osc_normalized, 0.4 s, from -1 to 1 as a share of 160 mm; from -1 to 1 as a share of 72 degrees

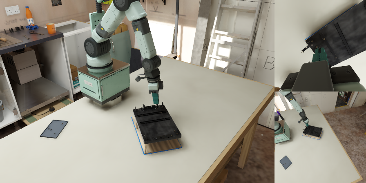R 397 12 136, 10 5 -99, 52 -85 0, 6. Camera 1074 -874 838, -59 64 -50, 75 66 -3

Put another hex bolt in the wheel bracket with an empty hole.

[0.002, 0.008, -0.031, 0.001, 0.000, 0.005, 1.00]
